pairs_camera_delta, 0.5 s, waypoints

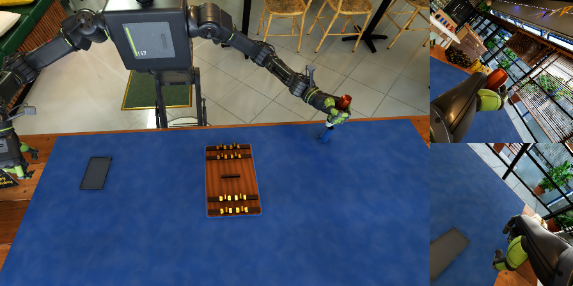R -601 80 715, 3 53 85, 20 83 -52, 25, tips 16 19 106, 17 74 107, 6 43 74, -10 40 66, -21 39 60. L 395 -63 669, -15 81 -57, -98 -3 22, 0, tips 35 -64 102, 20 -38 67, 5 -37 67, -9 -33 63, -22 -31 60. Base. Camera 824, -2 -53 -85

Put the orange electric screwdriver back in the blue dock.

R: position x=+1 y=+0 z=+0 rotation rx=+0.0 ry=+0.1 rz=+0.0 grip=-1 thumb thumb_x=+0 thumb_y=+0 thumb_z=+0 index index_x=+0 index_y=+0 index_z=+0 middle middle_x=+0 middle_y=+0 middle_z=+0 ring ring_x=+0 ring_y=+0 ring_z=+0 little little_x=+0 little_y=-1 little_z=-1 | L: position x=+83 y=-49 z=+36 rotation rx=+0.1 ry=-4.6 rz=-7.9 thumb thumb_x=+0 thumb_y=-1 thumb_z=-1 index index_x=+0 index_y=-8 index_z=-10 middle middle_x=-1 middle_y=-10 middle_z=-7 ring ring_x=-2 ring_y=-11 ring_z=-8 little little_x=+0 little_y=-9 little_z=-12 | base forward=+0 left=+0 turn_left=+0.0
